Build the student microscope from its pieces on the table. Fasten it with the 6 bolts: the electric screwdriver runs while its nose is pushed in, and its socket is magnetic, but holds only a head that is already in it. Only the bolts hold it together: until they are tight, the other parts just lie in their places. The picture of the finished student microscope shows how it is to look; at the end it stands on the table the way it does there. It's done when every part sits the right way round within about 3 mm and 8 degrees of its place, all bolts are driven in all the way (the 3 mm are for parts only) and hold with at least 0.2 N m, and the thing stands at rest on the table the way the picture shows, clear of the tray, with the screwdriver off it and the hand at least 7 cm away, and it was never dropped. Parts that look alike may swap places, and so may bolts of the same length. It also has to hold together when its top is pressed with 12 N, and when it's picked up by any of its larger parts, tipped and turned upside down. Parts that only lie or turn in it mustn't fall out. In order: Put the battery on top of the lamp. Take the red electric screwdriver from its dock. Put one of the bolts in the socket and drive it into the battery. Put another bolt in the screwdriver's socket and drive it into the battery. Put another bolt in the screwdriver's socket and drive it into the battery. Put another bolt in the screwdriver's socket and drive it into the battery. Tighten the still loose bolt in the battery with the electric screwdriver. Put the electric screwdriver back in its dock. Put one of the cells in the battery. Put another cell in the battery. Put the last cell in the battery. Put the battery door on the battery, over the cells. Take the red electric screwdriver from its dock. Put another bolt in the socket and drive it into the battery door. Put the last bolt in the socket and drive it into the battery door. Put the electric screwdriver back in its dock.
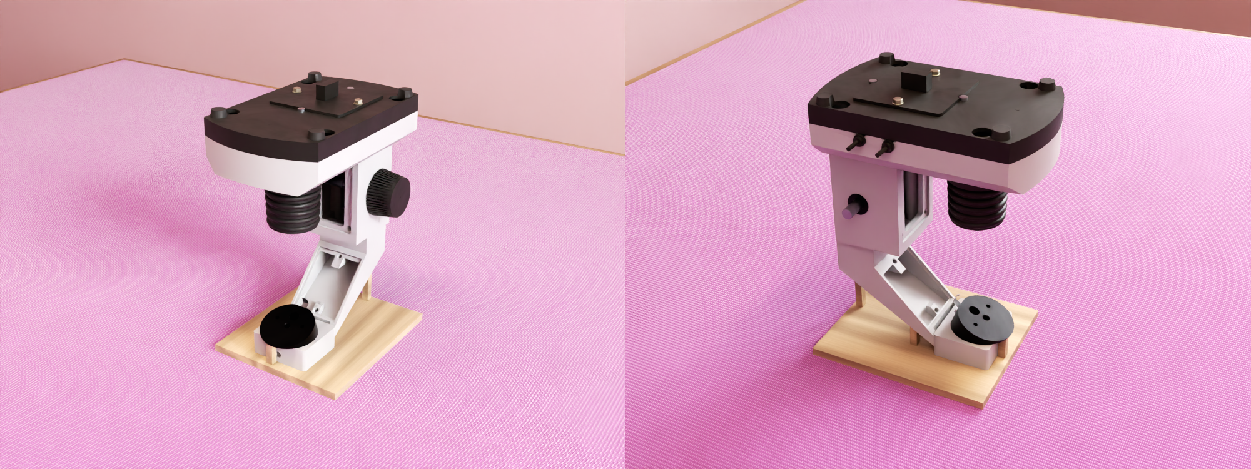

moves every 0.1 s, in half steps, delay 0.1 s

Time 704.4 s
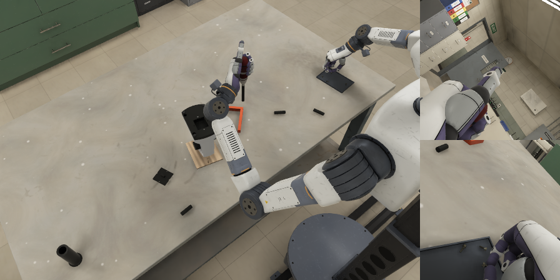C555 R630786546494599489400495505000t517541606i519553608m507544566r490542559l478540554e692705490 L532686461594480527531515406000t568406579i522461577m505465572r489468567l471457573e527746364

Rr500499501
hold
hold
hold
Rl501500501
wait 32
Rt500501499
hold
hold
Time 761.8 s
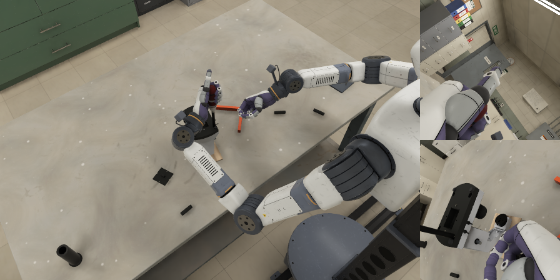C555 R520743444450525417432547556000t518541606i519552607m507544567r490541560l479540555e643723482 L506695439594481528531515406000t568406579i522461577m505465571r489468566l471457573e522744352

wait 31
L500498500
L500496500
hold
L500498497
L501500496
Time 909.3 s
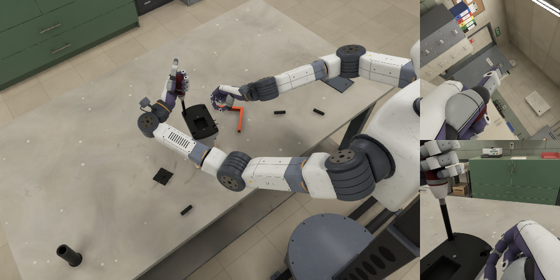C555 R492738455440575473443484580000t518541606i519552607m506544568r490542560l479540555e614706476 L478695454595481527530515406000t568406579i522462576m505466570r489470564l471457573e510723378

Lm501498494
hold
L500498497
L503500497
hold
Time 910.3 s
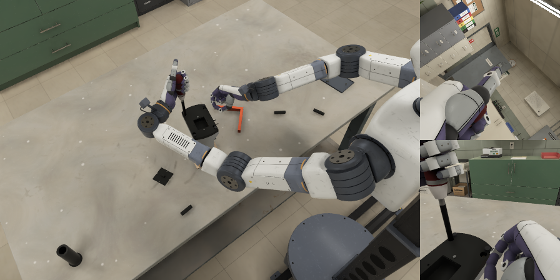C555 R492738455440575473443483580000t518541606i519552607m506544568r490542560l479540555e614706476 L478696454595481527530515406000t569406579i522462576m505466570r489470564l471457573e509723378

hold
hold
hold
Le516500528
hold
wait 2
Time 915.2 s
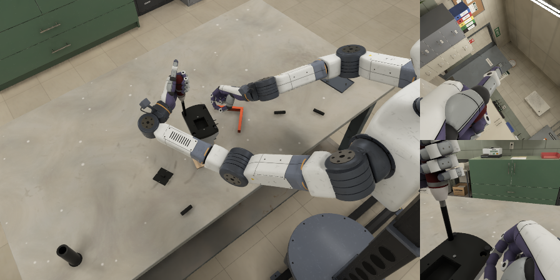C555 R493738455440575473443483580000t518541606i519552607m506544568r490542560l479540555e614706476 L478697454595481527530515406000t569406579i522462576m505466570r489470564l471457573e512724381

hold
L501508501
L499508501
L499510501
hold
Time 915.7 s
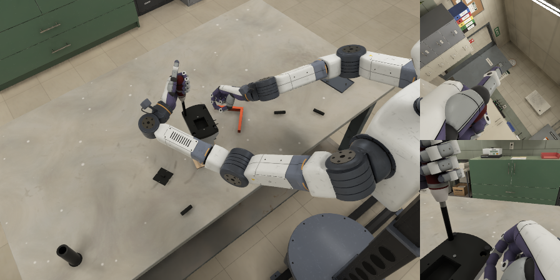C555 R493738454440575473443483580000t518541606i519552607m506544568r490542560l479540555e614706476 L479697454595482527530516406000t569406579i522462576m505466570r489470564l471457573e512724381

L500508500
hold
hold
L497508500
hold
L497510500
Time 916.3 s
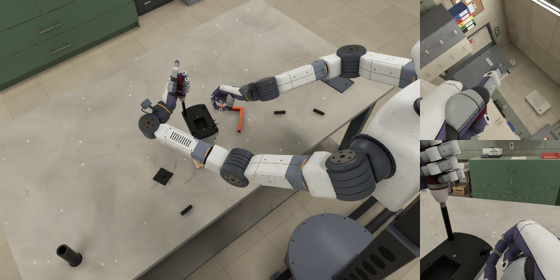C555 R493738454440575473443483580000t518541606i519552607m506544568r490542560l479540555e614706476 L479697453595483527529516406000t569407579i522462576m505466570r489470564l471457573e512724381

hold
hold
hold
L497510503
hold
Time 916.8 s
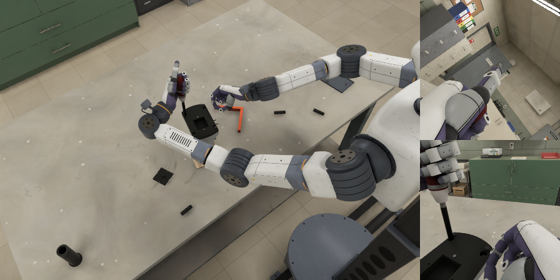C555 R493738454440575473443483580000t518541606i519552607m506544568r490542560l479540555e614706476 L479698453595483527529516406000t569407579i522462576m505466570r489470564l471457573e512724381

hold
hold
L497510500
hold
L497510500
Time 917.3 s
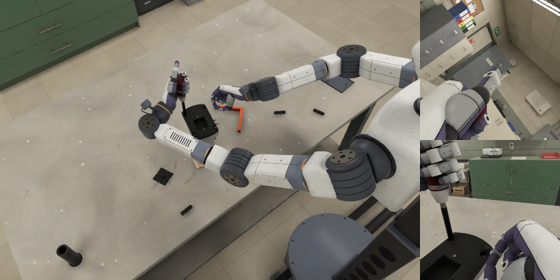C555 R493738454440575473443483580000t518541606i519552607m506544568r490542560l479540555e614706476 L479698454595483527530516406000t569407579i522462576m505466570r489470564l471457573e512724381

L499510501l500501498
hold
hold
hold
L499510501
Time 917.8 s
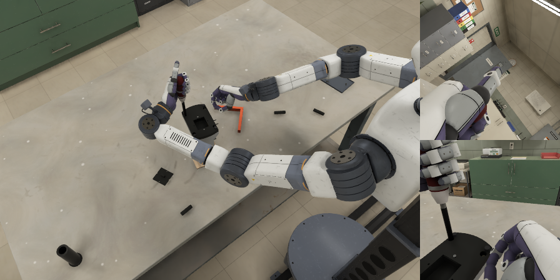C555 R493738454440575473443483580000t518541606i519552607m506544568r490542560l479540555e614706476 L479698454595483527530516406000t569407579i522462576m505466570r489470563l471457573e512724381

L499512501
hold
hold
hold
hold
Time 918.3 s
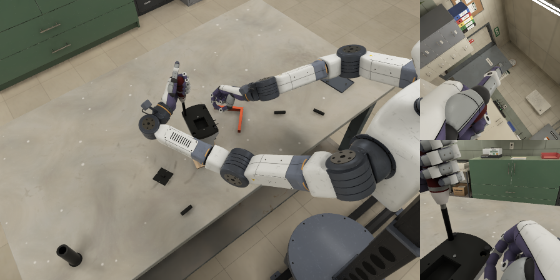C555 R493738454440575473443483580000t518541606i519552607m506544568r490542560l479540555e614706476 L479698454595483527530516406000t569407579i522462576m505466570r489470563l471457573e512724381

hold
hold
hold
Lr499498495
hold
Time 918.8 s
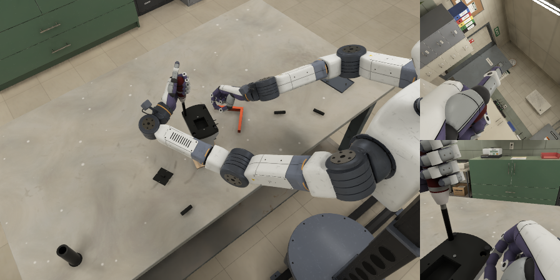C555 R493738454440575473443483580000t518541606i519552607m506544568r490542560l479540555e614706476 L479699454595483527530516406000t569407579i522462576m505466570r489470563l471457573e512724381

hold
Lr500498495
Lm500498493
hold
hold
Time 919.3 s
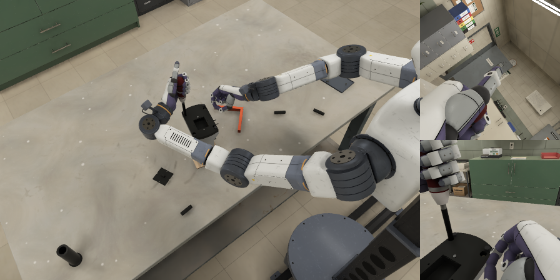C555 R493738454440575473443483580000t518541606i519552607m506544568r490542560l479540555e614706476 L479699454595483527530516406000t569407579i522462576m505466570r489470563l471457573e512724381

hold
hold
hold
hold
hold
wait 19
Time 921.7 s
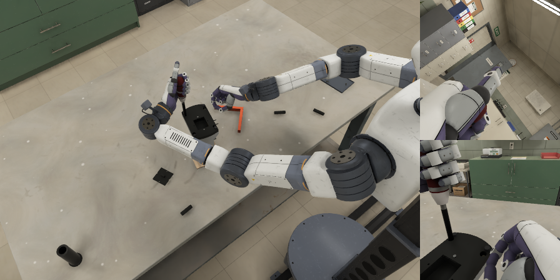C555 R493738454440575473443483580000t518541606i519552607m506544568r490542560l479540555e614706476 L479699454595483527529516406000t569407579i522462576m505466570r489470563l471457573e512724381

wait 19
L499510501
hold
L497510500
hold
L496510502
hold
hold
L499510501
hold
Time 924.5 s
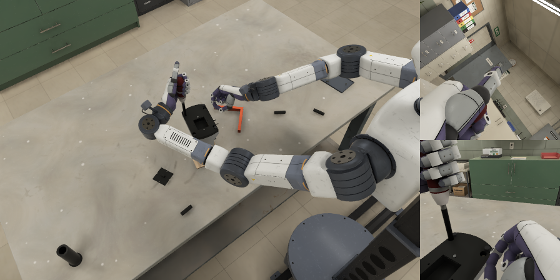C555 R493738454440575473443483580000t518541606i519552607m506544568r490542560l479540555e614706476 L479699454595483527529516406000t569407579i522462576m505466570r489470563l471457573e512724381

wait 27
L499506501
L499504501
L499504501
L499504501
hold
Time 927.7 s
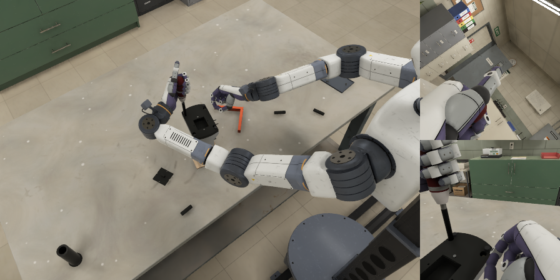C555 R493738454440575473443483580000t518541606i519552607m506544568r490542560l479540555e614706476 L479698454595483527529516406000t569407579i522462576m505466570r489470563l471457573e512724381

hold
L499508499
L499510499
L497512500
L499512501
L499512501
hold
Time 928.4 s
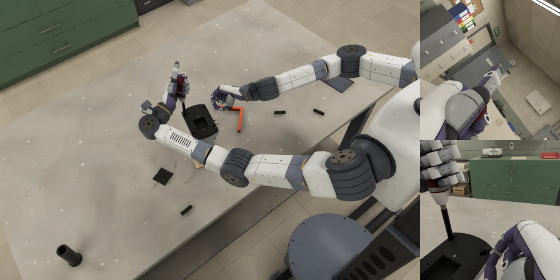C555 R493738454440575473443483580000t518541606i519552607m506544568r490542560l479540555e614706476 L479699454595483527530516406000t569407579i522462576m505466570r489470563l471457573e512724381

L499512501
hold
hold
hold
hold
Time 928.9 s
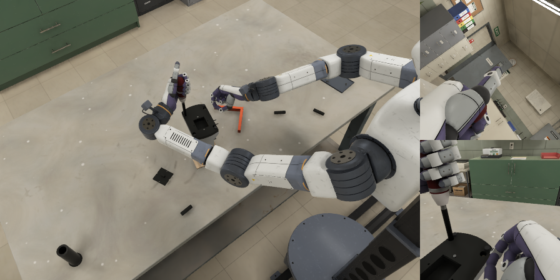C555 R493738454440575473443483580000t518541606i519552607m506544568r490542560l479540555e614706476 L479699454595483527529516406000t569407579i522462576m505466570r489470563l471457573e512724381

hold
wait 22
L496506502
L496502502
L497496500
L497494500
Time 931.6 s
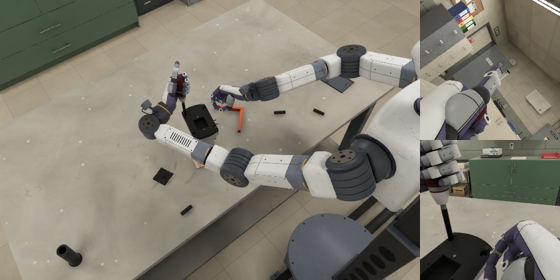C555 R493738454440575473443483580000t518541606i519552607m506544568r490542560l479540555e614706476 L479698454595483527529516406000t569407579i522462576m505466570r489470563l471457573e512724381

L500490500
L500482500
L501472499
L503464497
L501468499r500498495
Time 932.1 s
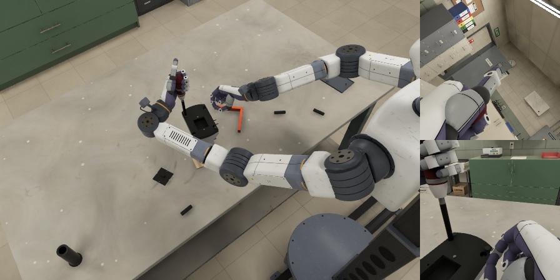C555 R493738455440575473443483580000t518541606i519552607m506544568r490542560l479540555e614706476 L478694454595481527530515406000t569407579i522462576m505466570r489470563l471457573e512723382

L499472501
L499484501
hold
L503498500
hold
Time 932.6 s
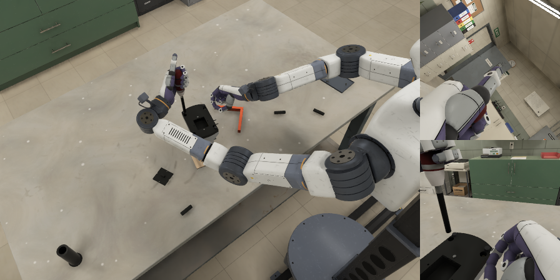C555 R492738455440575473443484580000t518541606i519552607m506544568r490542560l479540555e614706476 L478690454594481527530515406000t569407579i522462576m505466570r489471563l471457573e511722382

hold
L500500500
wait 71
R504500501 L504496501
R514504505 L512488505500500500500
R532506513 L527484511
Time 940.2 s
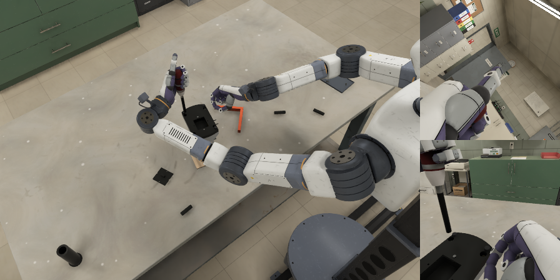C555 R493739455440575473443483580000t518541606i519552607m506544568r490542560l479540555e615707477 L479690454594481527530515406000t569407579i522462576m505466570r489471563l471457573e512723382

R551504521 L551484521501500499500
R564498525e557502538 L569492528
R569496528 L577500531
R564494525 L565506526
R549494520 L545514519499500501500
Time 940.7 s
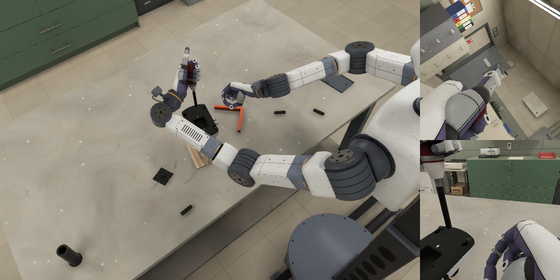C555 R506739460440575473443483580000t518541606i519552607m506544568r490542560l479540555e628708484 L492688459594480527530515406000t569407579i522462576m505466570r489471563l471457573e521732385

R532496513 L523516510
hold
L501504499
R500500500
hold
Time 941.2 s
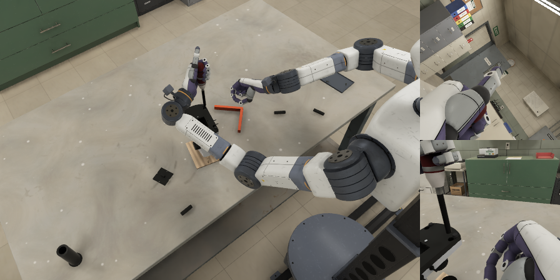C555 R511738462440575473443484580000t518541606i519552607m506544568r490542560l479540555e632708486 L496691461594480527530515406000t569407579i522462576m505466570r489471563l471457573e523734385

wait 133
L501500501
L500506500
L500512500
L500516500
L500516500
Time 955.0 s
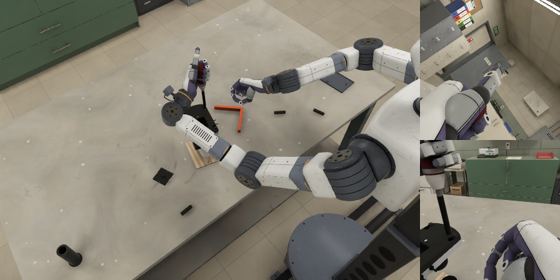C555 R511738462440575473443483580000t518541606i519552607m506544568r490542560l479540555e632708486 L496692461594480527530515406000t569407579i522462576m505466570r489471563l471457573e524735384

L500516500
L501514499
L501508499
L500504500
L500502500
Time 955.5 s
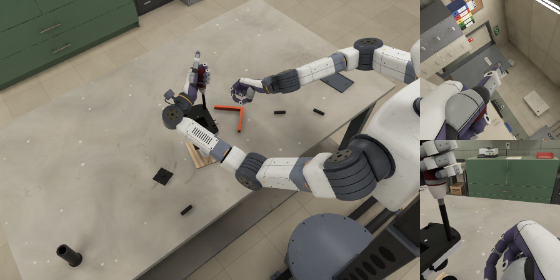C555 R511738462440575473443483580000t518541606i519552607m506544568r490542560l479540555e632708486 L496695461594480527530515406000t569407579i522462576m505466570r489471563l471457573e524735384

hold
L500500500
hold
hold
hold
hold
L500498500
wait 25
L500500500
L501500501
L502502504
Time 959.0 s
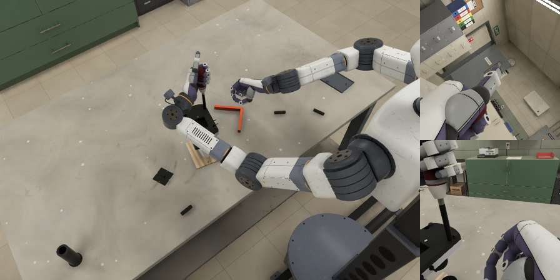C555 R511738462440575473443483580000t518541606i519552607m506544568r490542560l479540555e632708486 L496695461594480527530515406000t569407579i522462576m505466570r489471563l471458573e524735384

hold
L499502504
L496502502
hold
L497498497
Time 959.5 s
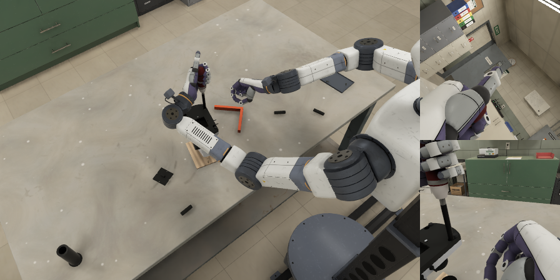C555 R511738462440575473443483580000t518541606i519552607m506544568r490542560l479540555e632708486 L496696462594481527530514406000t569407579i522462576m505466570r489471562l471458573e524735384

hold
L501498496
L503500497
L504502498
hold
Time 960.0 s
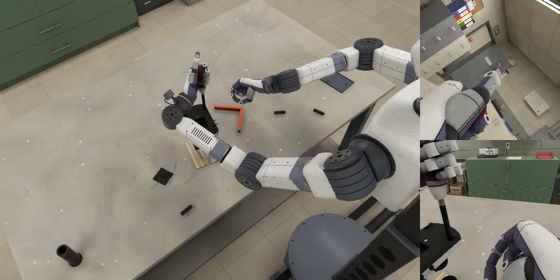C555 R511738462440575473443484580000t518541606i519552607m506544568r490542560l479540555e632708486 L496696461594480527530515406000t569407579i522462576m505466570r489471562l471458573e524735384

L503502503
hold
L500500503
L499500501
L497500500
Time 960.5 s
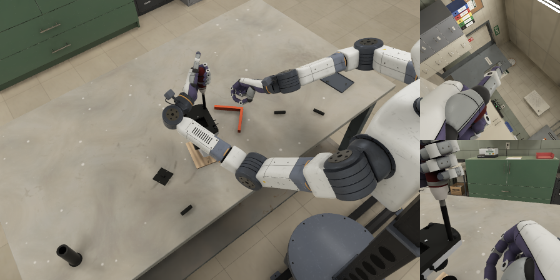C555 R511738462440575473443483580000t518541606i519552607m506544568r490542560l479540555e632708486 L496696462594481527530515406000t569407579i522462576m505466570r489471562l471458573e524735384

hold
L497500497
L500498497
L503498497
L504500498
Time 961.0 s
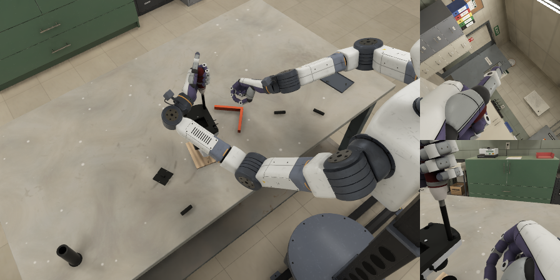C555 R511738462440575473443484580000t518541606i519552607m506544568r490542560l479540555e632708486 L496696461594480527530515406000t569407579i522462576m505466570r489471562l471458573e524735384

hold
L501502501
hold
hold
L500498500
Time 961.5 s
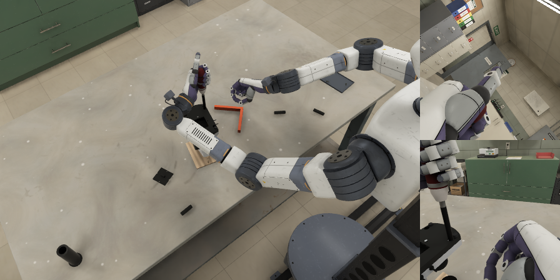C555 R511738462440575473443483580000t518541606i519552607m506544568r490542560l479540555e632708486 L496697462594480527530515406000t569407579i522462576m505466570r489471562l471458573e524735384

hold
hold
hold
Le495500490
hold
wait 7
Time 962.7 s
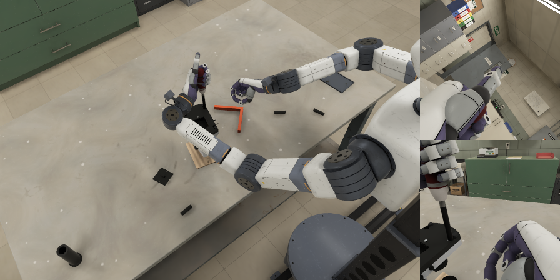C555 R511738462440575473443483580000t518541606i519552607m506544568r490542560l479540555e632708486 L496697462594480527530515406000t569407579i522462576m505466570r489471562l471458573e524735383

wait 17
L500500500
L503502500
L503504500
L503504500
hold
L500504500
hold
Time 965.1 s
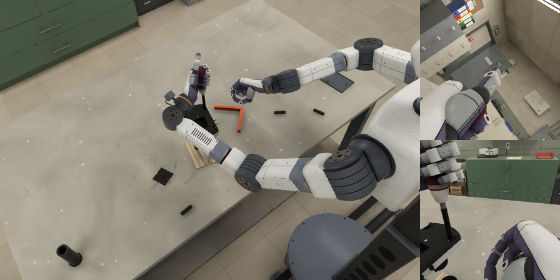C555 R511738462440575473443483580000t518541606i519552607m506544568r490542560l479540555e632708486 L496697462594481527530515406000t569407579i522462576m505466570r489471562l471458573e524735383

L501504499
hold
L500506500
hold
L499506501
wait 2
L499506501
hold
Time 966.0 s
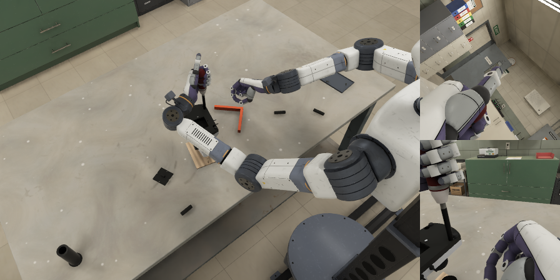C555 R512738462440575473443483580000t518541606i519552607m506544568r490542560l479540555e632708486 L497698462595482527530515406000t569407579i522462576m505466570r489471562l471458573e524735383

hold
L500508500
hold
hold
L499506501
hold
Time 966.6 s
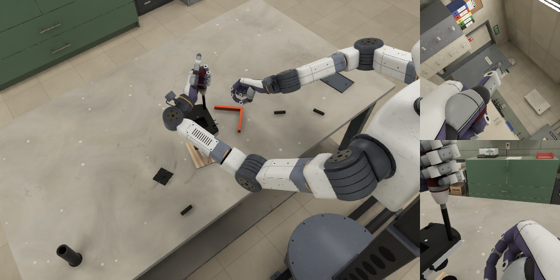C555 R512738462440575473443483580000t518541606i519552607m506544568r490542560l479540555e632708486 L497698462595482527530516406000t569407579i522462576m505466570r489471562l471458573e524736383

L499508501
hold
hold
hold
hold
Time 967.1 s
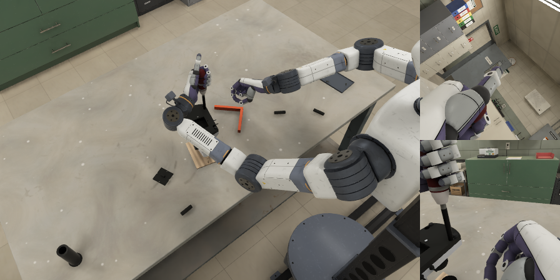C555 R512738462440575473443483580000t518541606i519552607m506544568r490542560l479540555e632708486 L497698462595482527530515406000t569407579i522462576m505466570r489471562l471458573e524736383

L499508501
hold
hold
L499508501
L497510500m500498493
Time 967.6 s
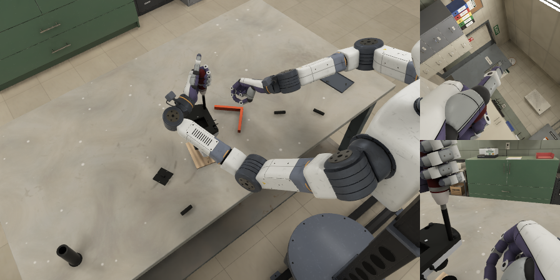C555 R512738462440575473443483580000t518541606i519552607m506544568r490542560l479540555e632708486 L497698462594482527530515406000t569407579i522461576m505466570r489470563l471457573e524736383

hold
hold
L499508501
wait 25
L499506501
L499502501
